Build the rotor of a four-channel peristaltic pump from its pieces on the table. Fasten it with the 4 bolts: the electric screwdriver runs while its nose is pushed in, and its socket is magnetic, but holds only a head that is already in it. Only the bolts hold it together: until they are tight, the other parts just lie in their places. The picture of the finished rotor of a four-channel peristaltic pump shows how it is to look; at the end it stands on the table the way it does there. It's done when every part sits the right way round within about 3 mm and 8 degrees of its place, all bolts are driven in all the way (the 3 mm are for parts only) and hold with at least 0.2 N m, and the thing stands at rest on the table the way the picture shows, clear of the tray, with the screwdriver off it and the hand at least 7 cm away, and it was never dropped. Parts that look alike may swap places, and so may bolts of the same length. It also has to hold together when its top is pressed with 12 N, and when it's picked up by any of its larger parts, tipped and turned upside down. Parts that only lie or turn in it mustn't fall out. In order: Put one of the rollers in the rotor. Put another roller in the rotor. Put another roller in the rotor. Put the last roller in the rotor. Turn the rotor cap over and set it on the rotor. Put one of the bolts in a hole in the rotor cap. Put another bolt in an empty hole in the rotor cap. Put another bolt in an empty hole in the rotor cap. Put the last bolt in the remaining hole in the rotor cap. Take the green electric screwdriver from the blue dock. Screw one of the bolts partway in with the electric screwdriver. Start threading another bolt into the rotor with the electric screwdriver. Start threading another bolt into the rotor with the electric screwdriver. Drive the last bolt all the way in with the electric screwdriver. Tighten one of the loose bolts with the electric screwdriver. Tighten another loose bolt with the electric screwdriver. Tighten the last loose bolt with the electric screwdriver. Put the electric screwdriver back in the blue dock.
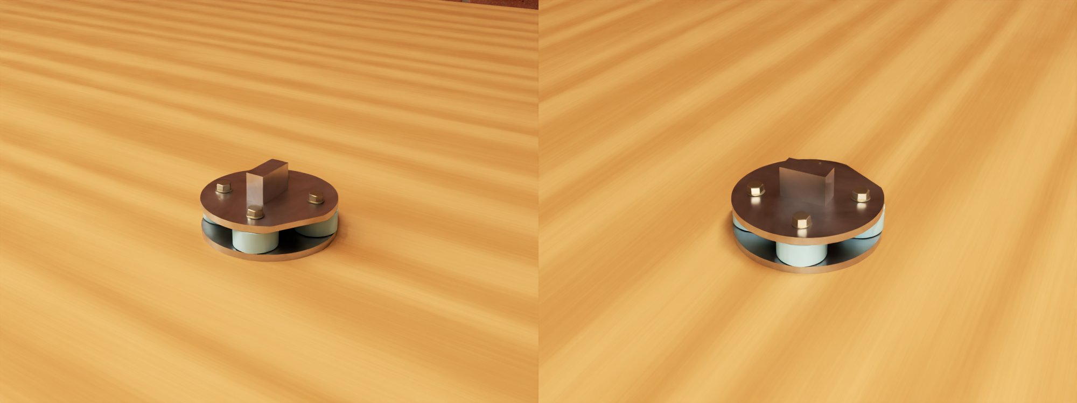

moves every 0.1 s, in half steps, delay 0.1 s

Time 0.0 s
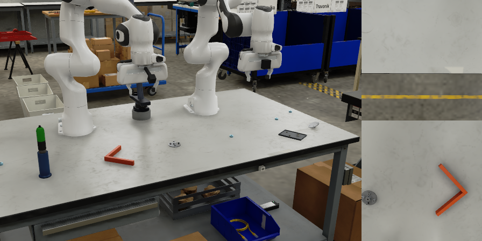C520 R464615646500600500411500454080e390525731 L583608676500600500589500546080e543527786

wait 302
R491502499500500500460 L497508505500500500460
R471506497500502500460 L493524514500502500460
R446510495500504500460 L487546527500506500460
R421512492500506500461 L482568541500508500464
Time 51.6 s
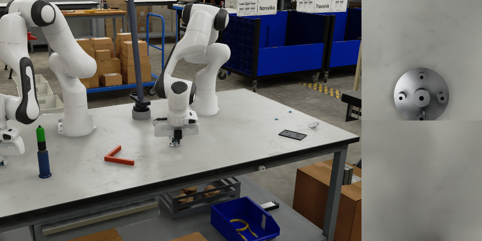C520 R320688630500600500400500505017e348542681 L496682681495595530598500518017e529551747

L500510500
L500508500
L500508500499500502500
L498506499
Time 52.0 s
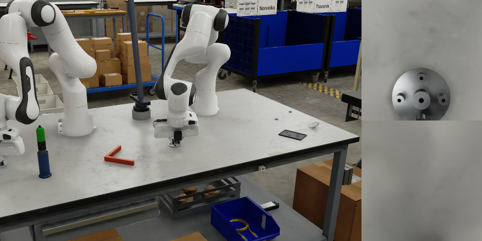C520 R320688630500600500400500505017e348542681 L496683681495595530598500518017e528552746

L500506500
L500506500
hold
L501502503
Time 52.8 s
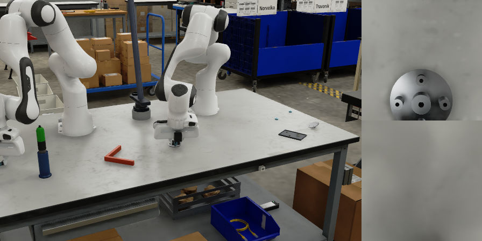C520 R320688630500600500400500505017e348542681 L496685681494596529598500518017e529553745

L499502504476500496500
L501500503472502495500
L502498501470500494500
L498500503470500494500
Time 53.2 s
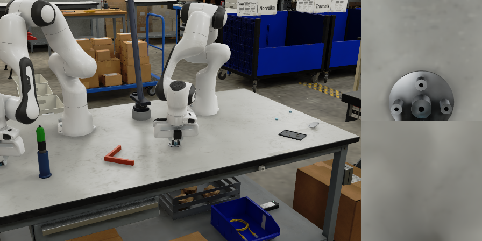C520 R320688630500600500400500505017e348542681 L496685682497599514598500518017e526549749

L499502502478500497500
L499506502
L500506500
L500508500
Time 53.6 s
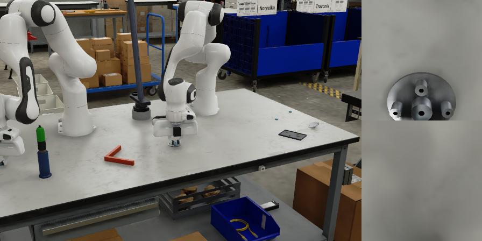C520 R320688630500600500400500505017e348542681 L496686682500600499598500518017e523547751

L500506500
hold
hold
hold
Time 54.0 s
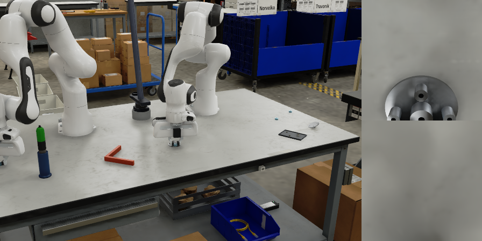C520 R320688630500600500400500505017e348542681 L496687682500600499598500518017e523548750

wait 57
R500498500 L500500500500500500514
R503482499 L500500500500500500508
R509460501500498500500
R535450505500492500500
R567454509501486503500 L500498500
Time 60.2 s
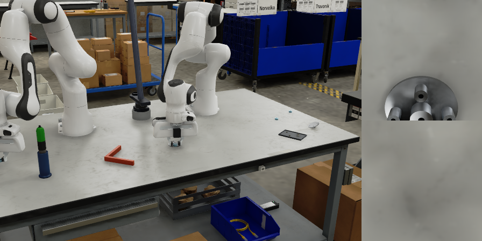C520 R321682630499600500400499504017e350539684 L496687682500600499598500518025e523548750

R590468513501480503500 L502482501
R601480515502474504500 L506462502500502500500
R609492518501470506500 L532450507500506500500
R611496517499470504500 L566452516500510500507
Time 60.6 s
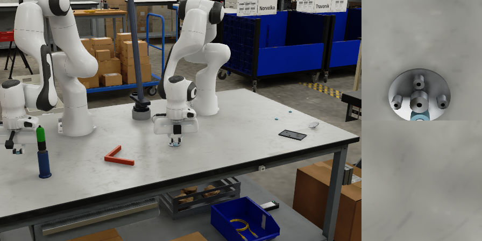C520 R341676633496600500401496487017e361532691 L497681683500600499599500516025e524546753

R610500516501470503500 L592462521500516500500
R608502512502470504500 L601476525501520498500
R611504515502470504500 L606488528501522498500
R610502516502470504500 L609494528502524501500
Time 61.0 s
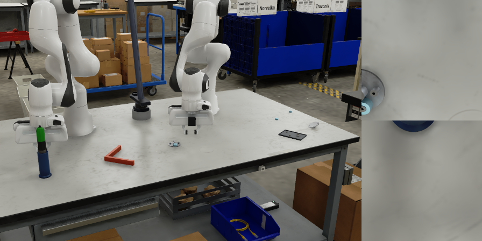C520 R364676637492600499406492466017e369530694 L516674688500600498600500504032e532538761

R609502518502470504500 L610496526502524501500
R607502520502470504500 L607496527501522498500
R608500522502470504500 L606496528501522498500
R608500522502470504500 L605498530501522498500
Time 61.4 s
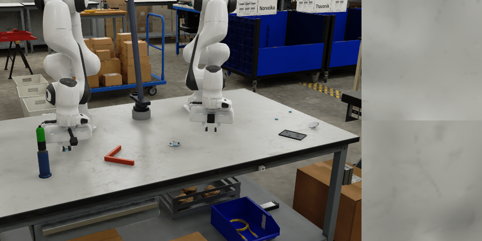C520 R387676641489599498417489446017e377529695 L539673694500600499599500485032e541535766

R607500524504470505500 L602498535500522500500
R605500527504470505500 L599498543500522500500
R602500531504470505500 L600498548501522498500
R603502533504470505500 L599500553501522498500
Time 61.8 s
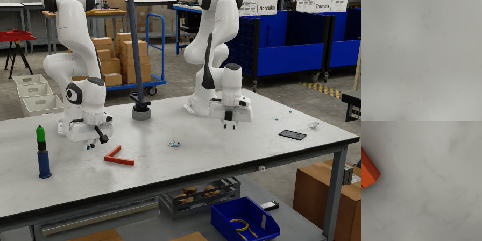C520 R410676647485599497431487428017e385529697 L561673703500600499595500468032e548533771

R602502538504470505500 L595500559501522498500
R600500541504470505500 L593500563500522500500
R601498540505472503500 L588498569500524500500
R601498540507472504500e529510496 L585492574501522498500
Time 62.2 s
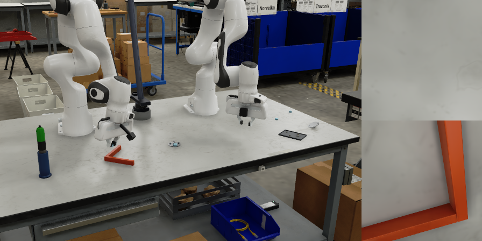C520 R432676655481598496449487415017e392530697 L581673716500600499588500452032e554531777

R602498542506470506500 L581490577501522498500
R602498542504470505500 L577494579501522498500
R602498545507472504500 L575498585500522500500
R601498547507472504500 L572500587502524501500
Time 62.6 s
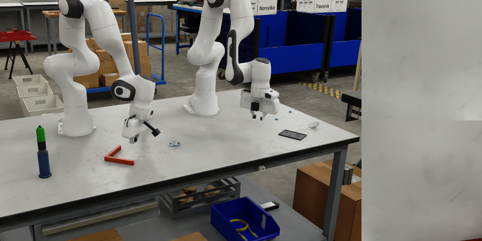C520 R453676665478597495470488405017e400533696 L598671733500600499578499437032e557530785

R600498548506472506500 L569500588503524499500
R600500548506472506500 L565496585501522498500
R599498550507472504500 L563496589501522498500
R596498551507470504500 L563498593501522498500
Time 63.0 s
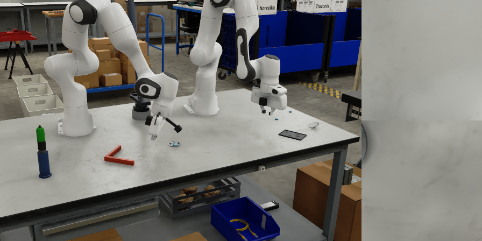C520 R475676676474596495490492401017e409538694 L613671752500600499565499424032e559529791

R593498548507470504500 L561500592500522500500
R589502543507472507500 L558502585500522500500
R576510537507478504500 L549510570503520499500
R561518531505482503500 L540518556503514499500
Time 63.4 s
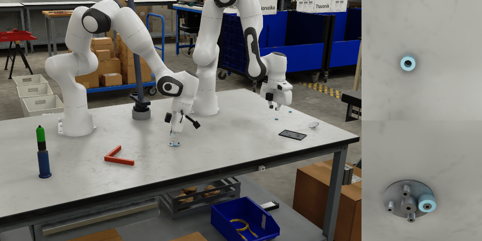C520 R494676686471595494512498401017e420545693 L625671771500600499551499414032e563529797

R538524519 L527524535500508500500
R516524508500496500500 L513528516
R503518499 L505518503501500498500
hold
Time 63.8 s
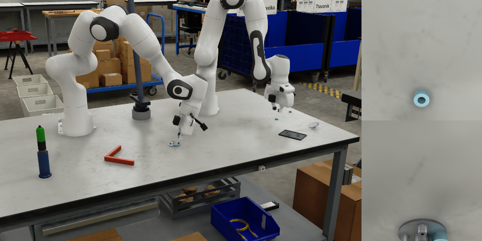C520 R501681689470595494519500402017e427552692 L630677778500600499546499411032e570532798

hold
R500500500
hold
L500502500
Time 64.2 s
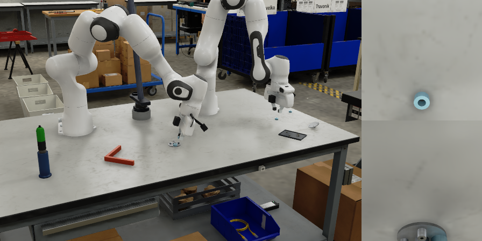C520 R501681689470595494519499402017e427553691 L630677777500600500546500411032e571532798

hold
L500500500
hold
hold
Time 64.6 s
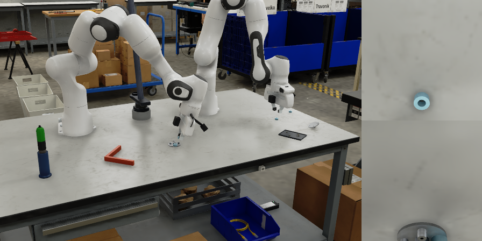C520 R501681689470595494519499402017e427553691 L630677777501600500546500411032e571532797

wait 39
R498502499e498504492 L500508500
R498508499 L498522499
R498512499502500501500 L498532499
R501512498 L498534499
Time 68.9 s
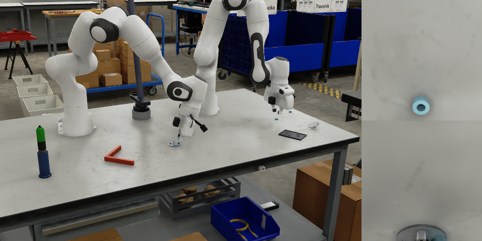C520 R501682689470595494519500402017e427553690 L630680777500600500546500411032e573533797

R501510498 L500530500
R499510502 L499526502
R499508502 L501520503
R500506500 L500516500
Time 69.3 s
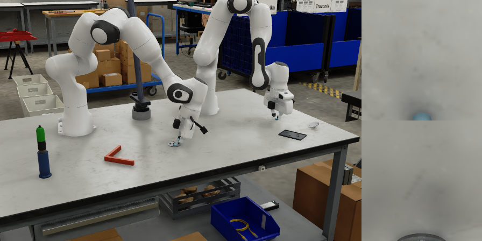C520 R501684689470595494519500402017e428555690 L630686777500600500546500411032e579537795

R500504500 L501510498500500500468
R497504501 L500506500
R496502499
R496502499
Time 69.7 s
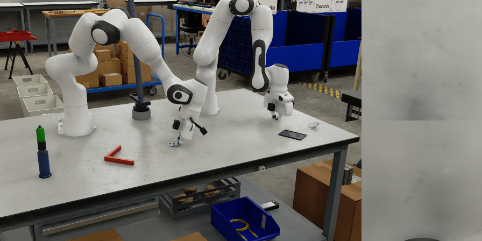C520 R501685689470595494519500402017e429556689 L630688777500600500546500411019e581539794

R496502499501500496500
R496500499503500485500
R497500498504500476500
R497500498505500472500
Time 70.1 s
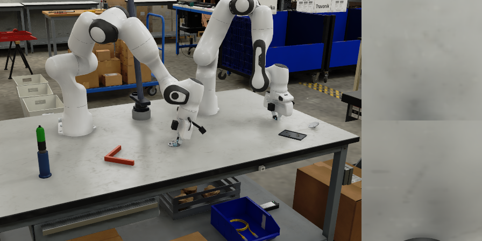C520 R500685689476597495519500402017e427554689 L630688777500600500546500411017e581539794

R498500499505500472500
R497502501507500471500
R497502501506500477500
R498506499503502488500
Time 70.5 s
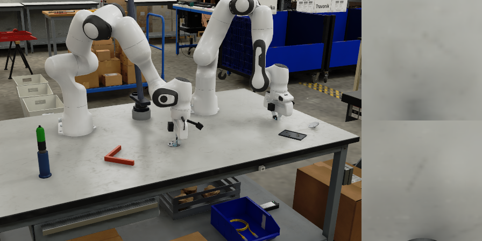C520 R499686689496600499519500402017e422551687 L630688777500600500546500411017e582539794

R500508500501500496500
R500508500
R502506501
hold
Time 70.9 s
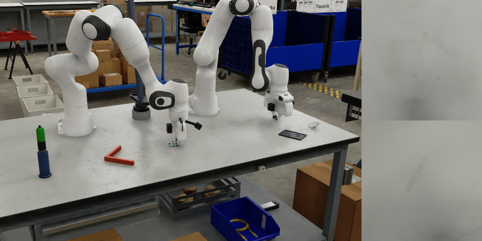C520 R499687689500600500519500402017e422551687 L630688777500600500546500411017e581539794

hold
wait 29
R500500500500500500514 L498490499
R500500500500500500508 L498470496
L488454482500506500500
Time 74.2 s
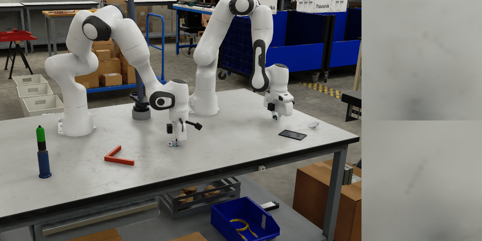C520 R499687689500600500519500402020e422551686 L630687777500600500546500411017e581539794

L466454458501514498500
R498490499 L447462435502520497500
R498470499 L436476423502528497500
R487450491 L434488419501534496500
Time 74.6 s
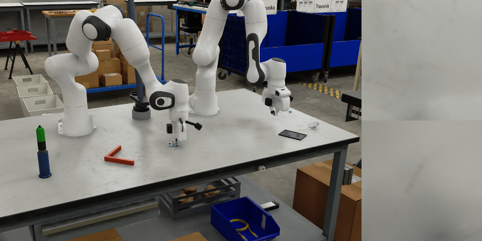C520 R499687689500600500519500402025e422551687 L623678769502600500538500407017e570532794

R464444478 L432496418501534496500
R439448461 L432498418501534496500
R422458452 L432502415499534494500
R413470446 L430502414499536494500
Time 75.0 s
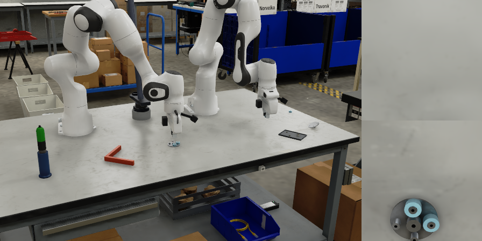C520 R492676684500600499519499402025e412542690 L609676751506600501514500401017e563531788

R410476444 L429502416499536494500
R411478442 L427500419499534494500
R412480441 L423502424499534494500
R412484441 L418502428498534496500
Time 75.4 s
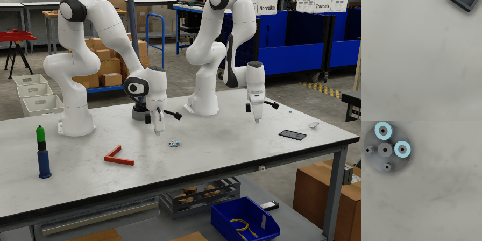C520 R474669672501600500519499402025e399534694 L594676733510599499488500401017e559531781

R415486440 L414502435498534496500
R414486442 L411500439496536495500
R410484444 L406498443496536495500
R409482446 L402498448496534495500e460504478
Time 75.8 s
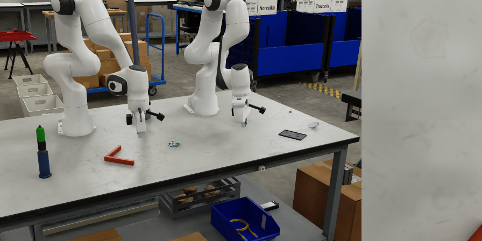C520 R456666660501600500519500402025e391529699 L576677718514599495463500407017e553532775

R407480444 L398498455496534495500
R409480446 L396500461497534498500
R415480447 L397498464497534498500
R424482451 L396498468495534497500
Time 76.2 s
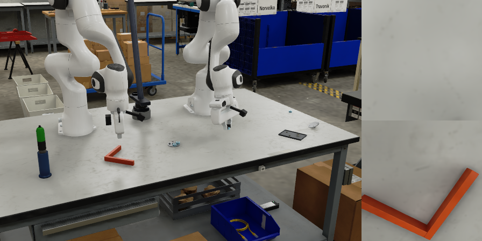C520 R436662647501600500519500402025e387526707 L555676708515598488440500420017e544533770

R438484460 L395498473495536497500
R452488470 L398498477495536497500
R469492479 L397500481495534497500
R480496487 L394500482495534497500
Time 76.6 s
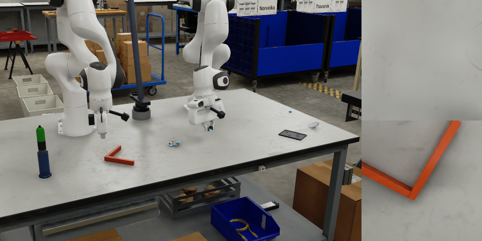C520 R423659639501600500519500402025e385526710 L532676702514597482422500438017e537534767

L391502482497534498500
R498500499 L394502482494534498500
L400502483493534500500
L414506485494532501500e464516483
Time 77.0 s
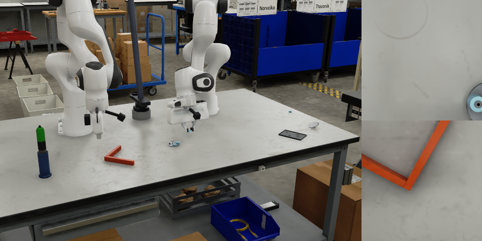C520 R420659637500600500519500402025e385526710 L509676697511596475409500460017e530536764

L430514486496526499500
L449522490496518499500
L473522494
L494518498500502500500
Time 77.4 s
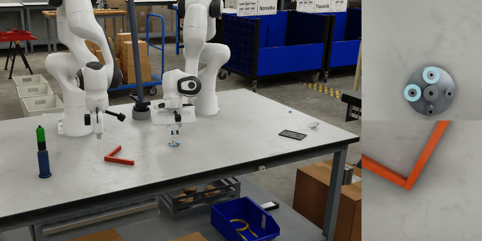C520 R420659637500600500519500402025e385526710 L494679694507595470402500478017e522540759

hold
L500504500
L500500500
hold
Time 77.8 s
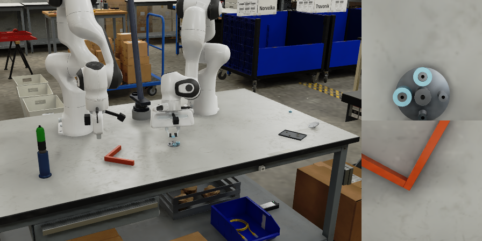C520 R420659637500600500519500402025e385526710 L493681694506595470402500479017e521542757

hold
hold
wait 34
L498504499
L499510497
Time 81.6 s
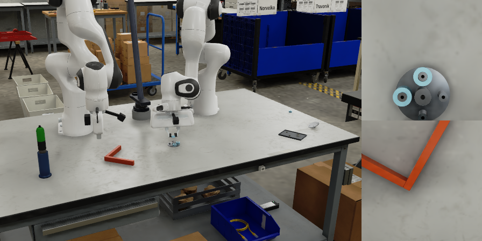C520 R420659637500600500519500402025e385526710 L493682694506595470402500479017e521542757

L499512497
L499508497
L498508499
L500508500
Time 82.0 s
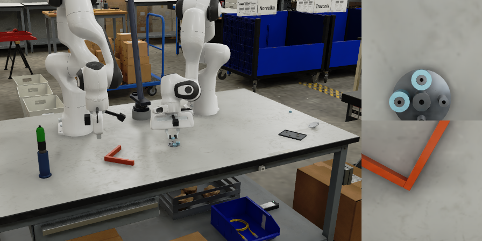C520 R420659637500600500519500402025e385526710 L493684694506595470402500479017e521544756

L500506500
L500504500
L500504500
L501504498
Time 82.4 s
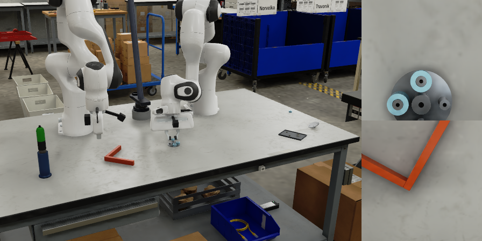C520 R420659637500600500519500402025e385526710 L493685694506595470402500479017e520545755

L501502496
L501502496
L501502496506500502500
L501502496517500504500
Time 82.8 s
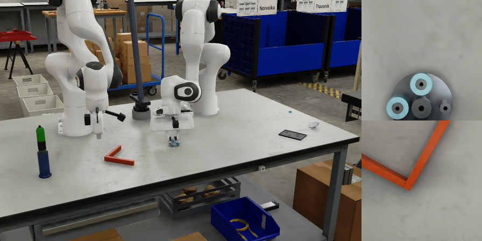C520 R420659637500600500519500402025e385526710 L493685693506595470402500479017e520545754

L501500496523498506500
L502500497525498505500
L502498497527500506500
L501498498529500507500
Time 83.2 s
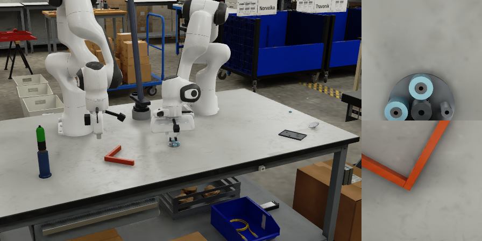C520 R420659637500600500519500402025e385526710 L493686692503599487402501479017e529545752

L500502500520500506500
L500506500
L498506499
L498508499500500500500
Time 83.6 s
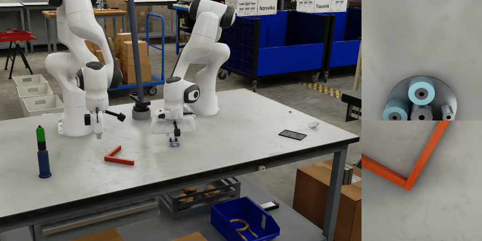C520 R420659637500600500519500402025e385526710 L493686692500600499402499479017e537547750

L500506500
hold
hold
hold
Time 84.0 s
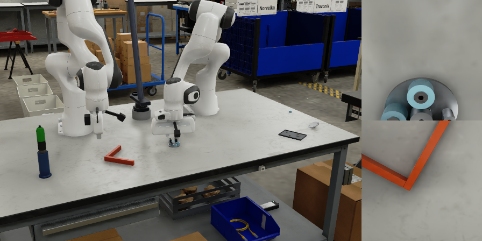C520 R420659637500600500519500402025e385526710 L493687692500600499402499479017e537548749

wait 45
L500502500500500500514
L500502500500500500508
hold
hold
hold
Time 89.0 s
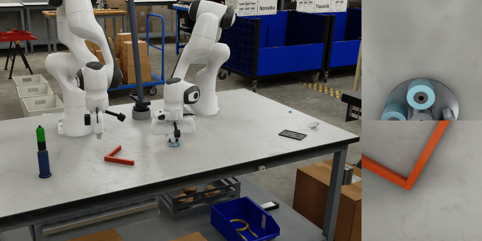C520 R420659637500600500519500402025e385526710 L493687692500600499402499479025e536548749

hold
L502492501
L504472501
L515452503500496500500
L544446513500488500500
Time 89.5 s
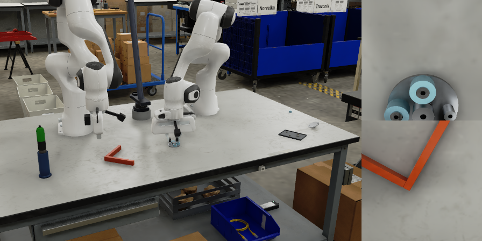C520 R420659637500600500519500402025e385526710 L494685692500600499402499479025e537546751

L575454524502480501507
L594470529502472501500
L601484532502466501500
L605494537503464499500
